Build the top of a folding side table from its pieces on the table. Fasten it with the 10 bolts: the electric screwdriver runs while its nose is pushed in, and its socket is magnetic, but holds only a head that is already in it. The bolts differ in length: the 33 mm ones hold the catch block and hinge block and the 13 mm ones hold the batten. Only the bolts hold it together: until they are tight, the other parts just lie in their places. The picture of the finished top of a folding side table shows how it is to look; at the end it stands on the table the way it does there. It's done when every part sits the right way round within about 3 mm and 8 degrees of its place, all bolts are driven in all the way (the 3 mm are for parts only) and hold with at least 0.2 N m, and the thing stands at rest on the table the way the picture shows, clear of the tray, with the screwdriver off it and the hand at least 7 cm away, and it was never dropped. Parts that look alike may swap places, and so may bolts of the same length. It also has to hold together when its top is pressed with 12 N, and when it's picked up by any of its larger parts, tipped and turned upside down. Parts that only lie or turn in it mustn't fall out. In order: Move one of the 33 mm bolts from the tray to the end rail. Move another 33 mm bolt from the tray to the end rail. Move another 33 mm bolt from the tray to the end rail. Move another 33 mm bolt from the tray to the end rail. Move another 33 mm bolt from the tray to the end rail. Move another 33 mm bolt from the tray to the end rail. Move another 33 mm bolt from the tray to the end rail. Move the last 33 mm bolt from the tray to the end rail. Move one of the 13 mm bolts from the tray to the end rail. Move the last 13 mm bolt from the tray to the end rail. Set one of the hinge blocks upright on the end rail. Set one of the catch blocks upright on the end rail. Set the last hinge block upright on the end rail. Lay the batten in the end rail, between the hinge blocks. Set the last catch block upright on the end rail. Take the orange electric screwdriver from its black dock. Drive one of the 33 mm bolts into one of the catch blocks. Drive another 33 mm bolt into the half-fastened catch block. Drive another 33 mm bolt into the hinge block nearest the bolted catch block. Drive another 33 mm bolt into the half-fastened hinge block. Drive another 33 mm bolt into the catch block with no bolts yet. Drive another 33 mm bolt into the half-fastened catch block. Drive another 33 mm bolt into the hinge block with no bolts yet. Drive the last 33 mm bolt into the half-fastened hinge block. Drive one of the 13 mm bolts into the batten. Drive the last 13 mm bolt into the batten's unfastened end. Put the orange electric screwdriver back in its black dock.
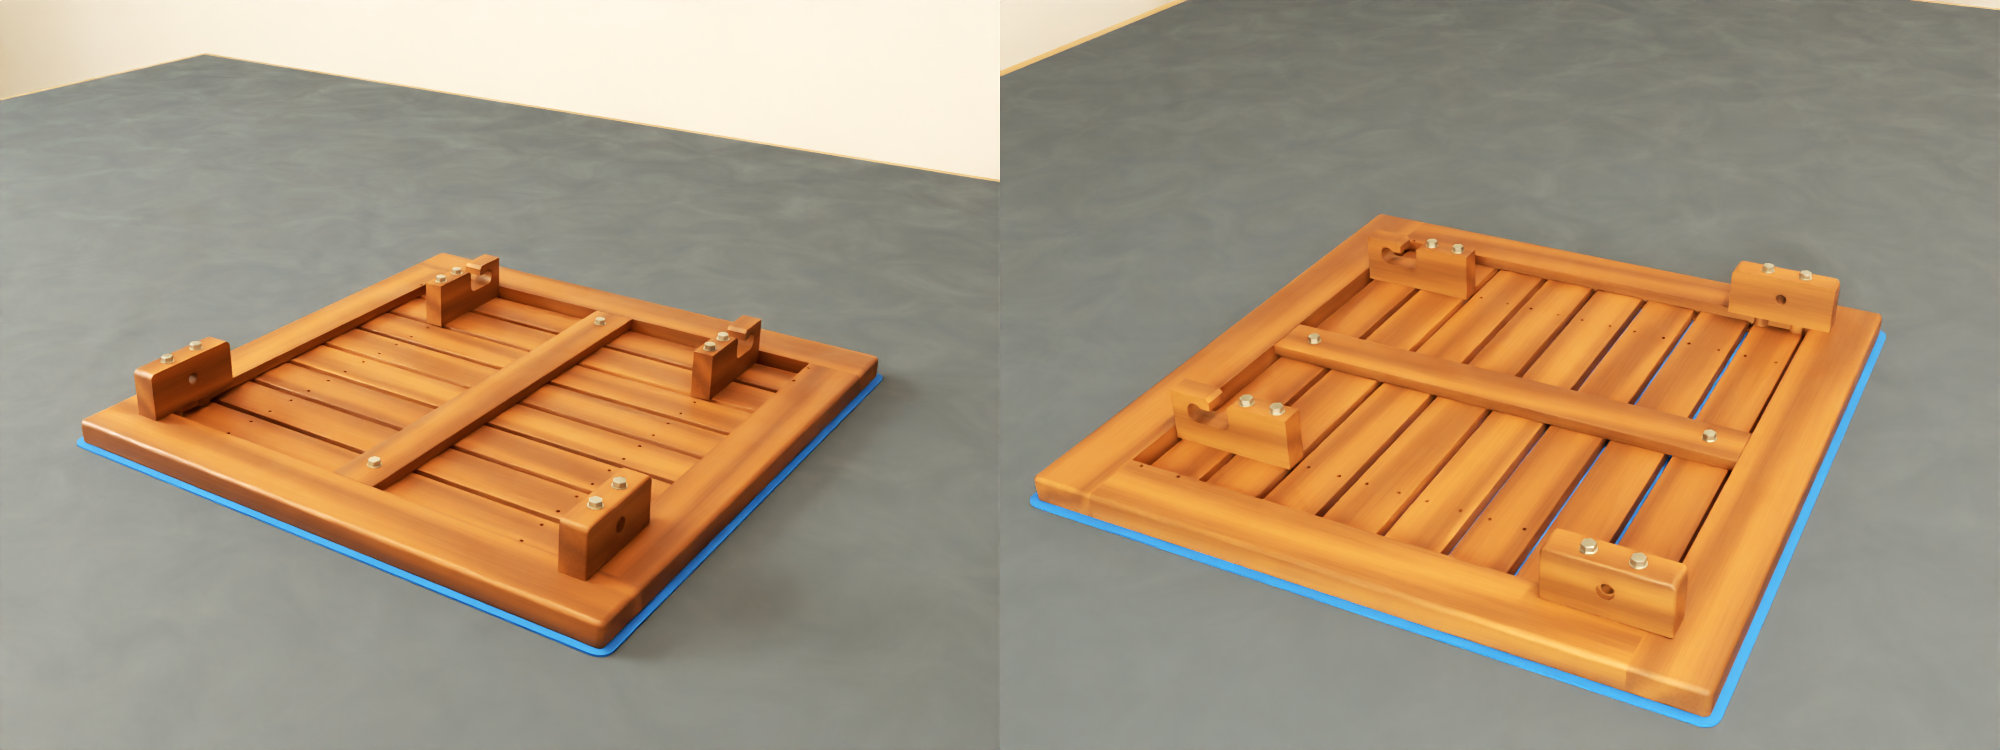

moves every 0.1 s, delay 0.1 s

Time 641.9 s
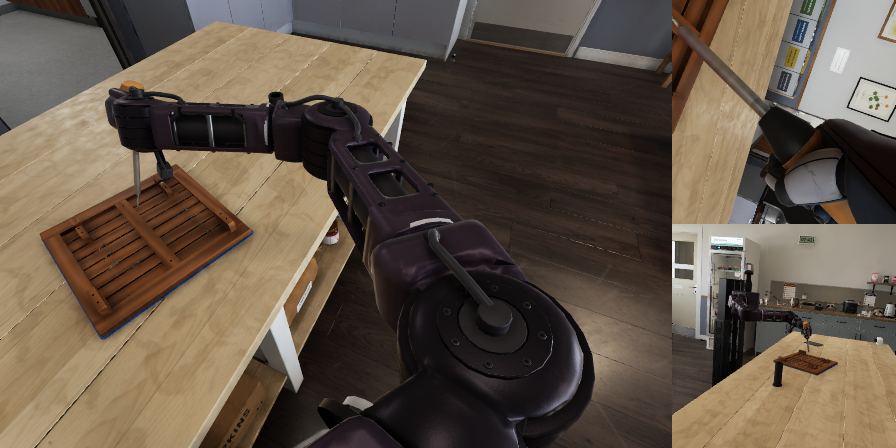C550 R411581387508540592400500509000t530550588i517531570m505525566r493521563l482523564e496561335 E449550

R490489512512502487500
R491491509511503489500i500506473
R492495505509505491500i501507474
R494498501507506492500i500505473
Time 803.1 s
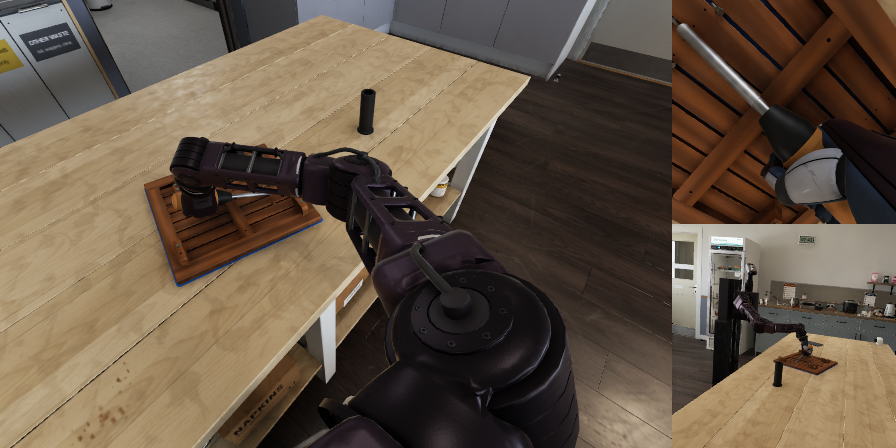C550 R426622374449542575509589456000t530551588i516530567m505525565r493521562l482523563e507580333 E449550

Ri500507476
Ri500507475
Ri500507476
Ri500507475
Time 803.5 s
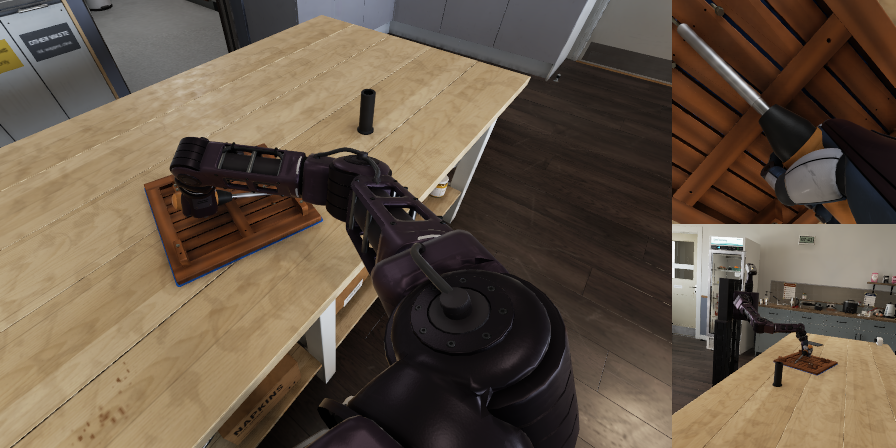C550 R426622374449542575509589456000t530551588i516530567m505525565r493521562l482523563e507580333 E449550

Ri500507476
Ri500507475
Ri500507476
R501499499i500507475
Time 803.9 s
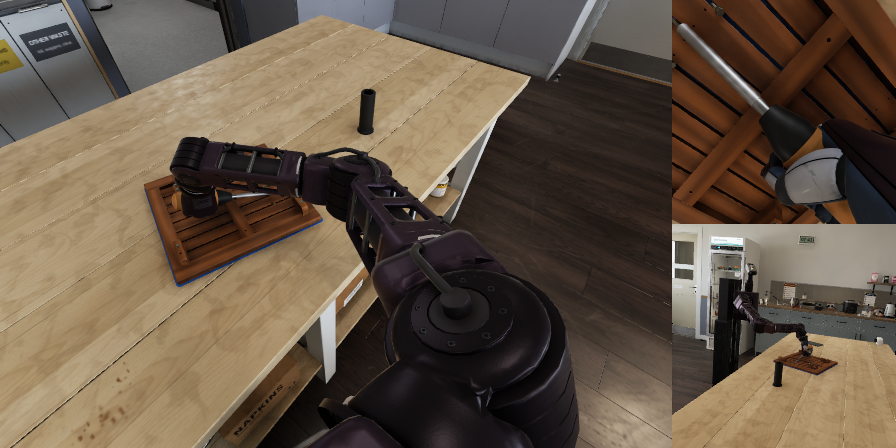C550 R426622374449542575509589456000t531551588i516530567m505525565r493521562l482523563e507580333 E449550

R498497497i500507476
R496496495i500507475
R494493494i500507476
R494488494500500501500i500507475
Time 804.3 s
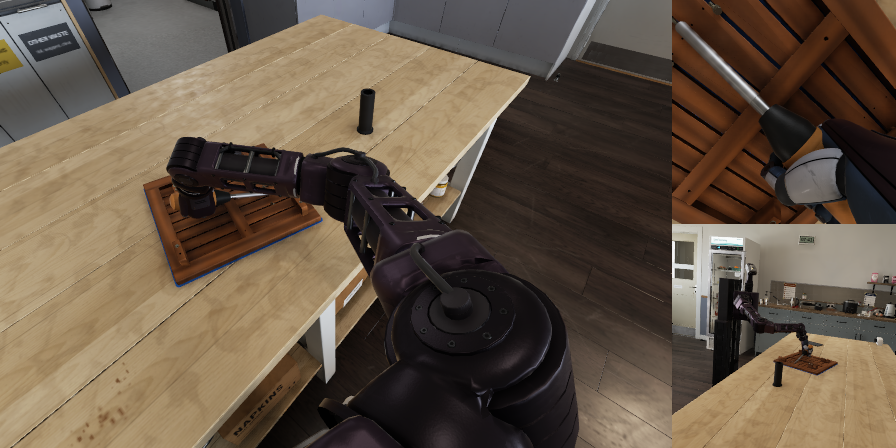C550 R424622373449542575509589456000t531551588i516530567m505525565r493521562l482523563e506580333 E449550

R497484496499500502500i500507476
R499477497498500504500i500507475
R500470497497500506500i500507476
R499462495495500508500i500507475
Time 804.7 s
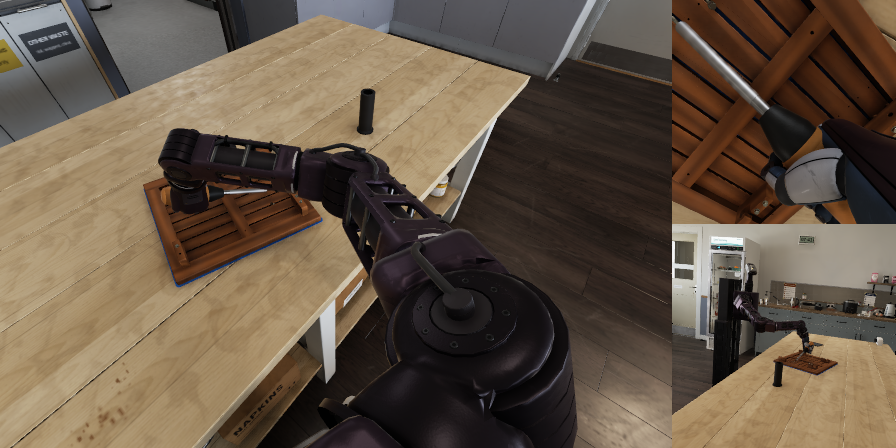C550 R423615371447541574506589455000t531551588i516530567m505525565r493521562l482523563e506579333 E449550

R497456491494500511500i500507476r498513480e511480509
R496459485493501513500i500507475
R494464480491501515500i500507476
R491469477490501516500i500507475
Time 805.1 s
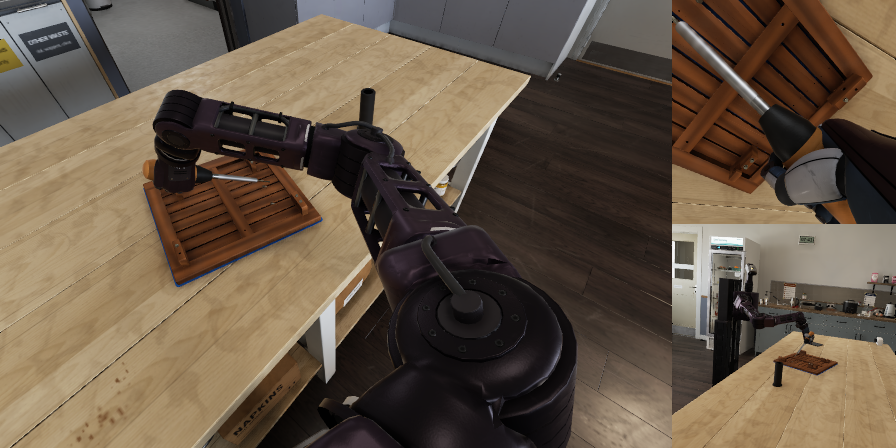C550 R421598368442538572492585448000t531551588i516530567m505525565r493521562l482523563e510572336 E449550

R491472477491501516500i500507476
R492475478491501516500i500507475
R494477479491501516500i500507476
R496480481491501516500i500507475
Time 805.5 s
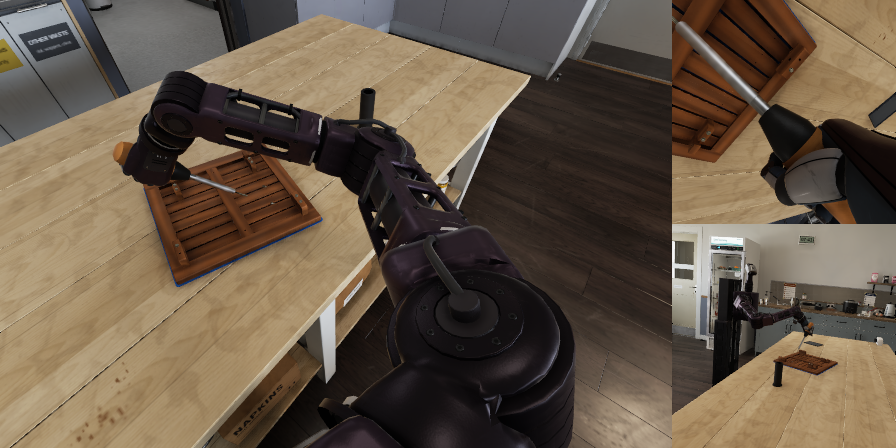C550 R417586359434533568471573438000t531551588i516530567m505525565r493521562l482523563e514572337 E449550

R497483482491501516500i500507476r498513481
R498487482491501516500i500507475
R499490483491501516500i500507476
R500491484490501516500i500507475
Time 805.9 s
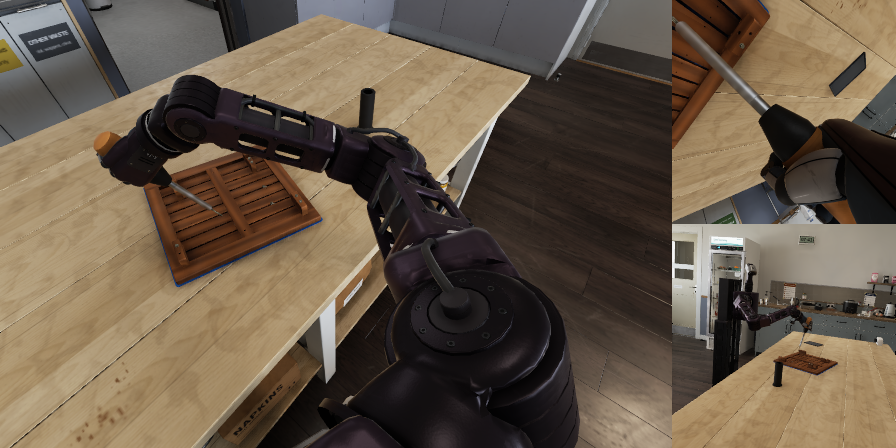C550 R416579351429525566454555430000t531551588i516529567m505525565r493521562l482523563e518576336 E449550

R501491485491501515500i500507476
R501492486492501514500i500507475
R502494488492501513500i500507476
R504496493494501510500i500507475
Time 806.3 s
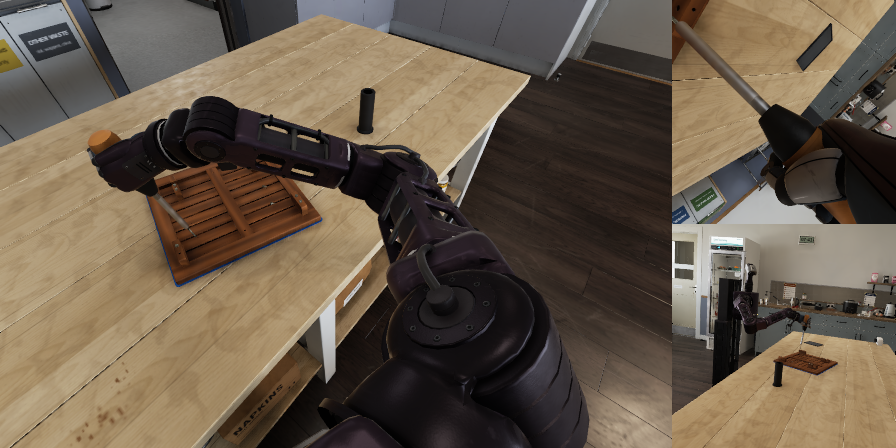C550 R416576345425516564443533425000t531551588i516529567m505525565r493521562l482523563e523581334 E449550

R505499496496501507500i500507476
R503503498497500504500i500507475
R501506498498500502500i500507476r499514481
R500504499i500507475
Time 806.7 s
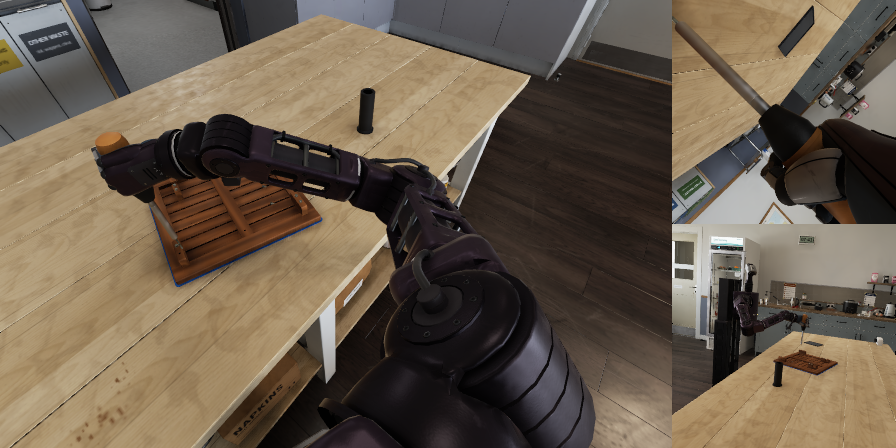C550 R417576344424512564439520423000t531551588i516529567m505525565r493521562l482523563e526585332 E449550

Ri500507476
Ri500507475
Ri500507476
Ri500507475
Ri500507476
Ri500507475
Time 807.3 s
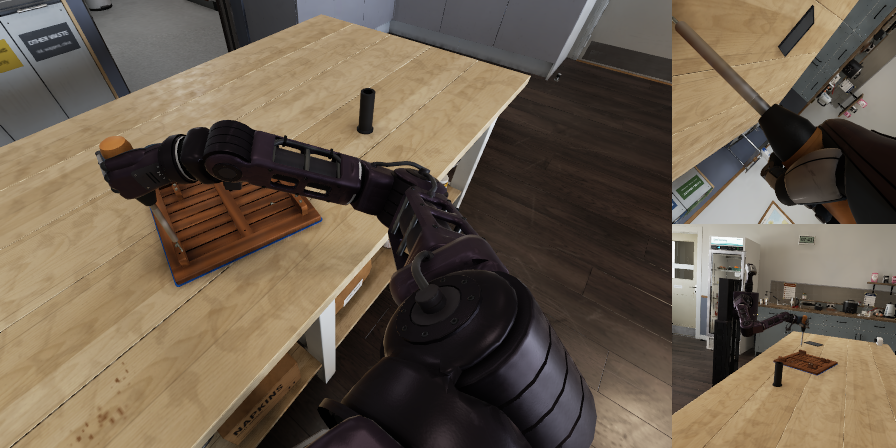C550 R417577344424512564439519423000t531551588i516529567m505525565r493521562l482523563e527586331 E449550

Ri500507476
Ri500507475
Ri500507476
Ri500507475
Ri500507476
Ri500507475
R499499498i500507476
R497500497i500507475
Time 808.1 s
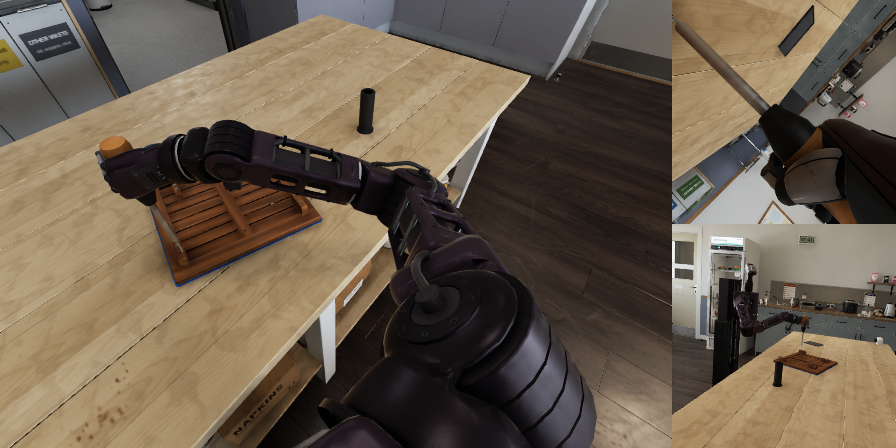C550 R417577344424512564439520423000t531551588i516529567m505525565r493521562l482523563e527586331 E449550

R496501497i500507476
R497502498i500507475
Ri500507476
R500501498i500507475
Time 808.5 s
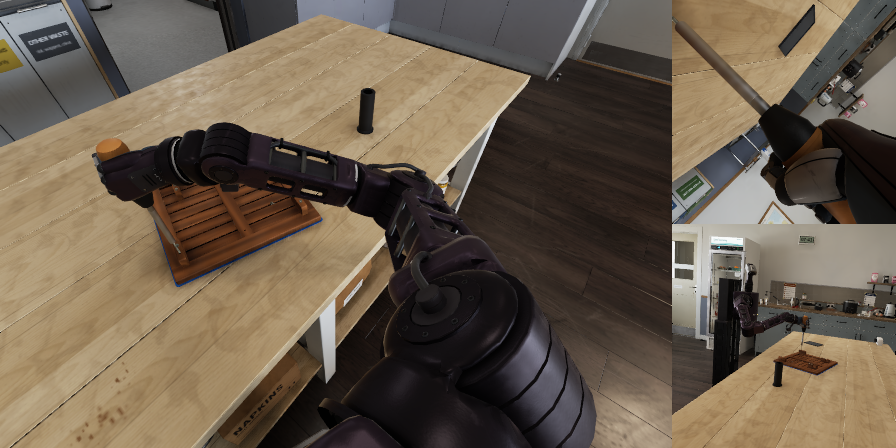C550 R416578344424512564439520424000t531551588i516529567m505525565r493521562l482523563e525587331 E449550

R501501498i500507476
Ri500507475r498513481
Ri500507476
Ri500507475
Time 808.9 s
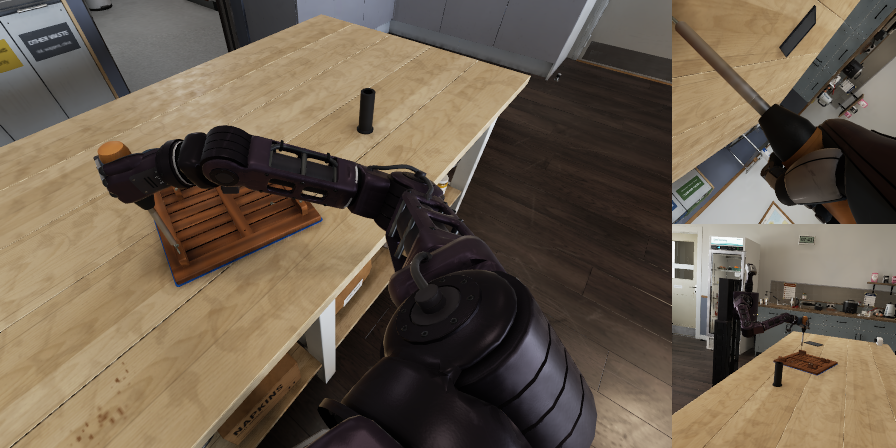C550 R416579343424512564439519423000t531551588i516529567m505525565r493521562l482523563e526587331 E449550

Ri500507476
Ri500507475
R500499498500500499500i500507476
Ri500507475
Ri500507476
Ri500507475
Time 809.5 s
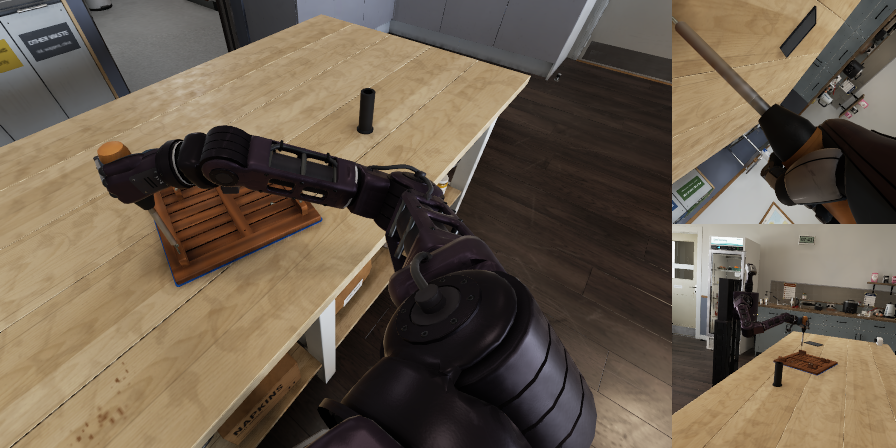C550 R416579343424512564439520424000t531551588i516529567m505525565r493521562l482523563e525587331 E449550

Ri500507476
Ri500507475
Ri500507476
R500501499i500507475
R500503499i500507476
R501504498i500507475
R501504498i500507476
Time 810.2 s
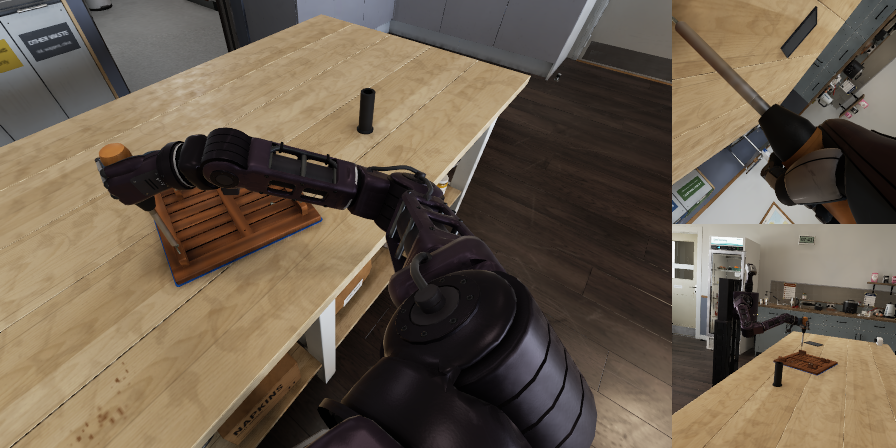C550 R416580344424512564439520424000t531551588i516529567m505525565r493521562l482523563e526587331 E449550

R500505498i500507475
R500505498i500507476
R500504498i500507475
R501504499i500507476
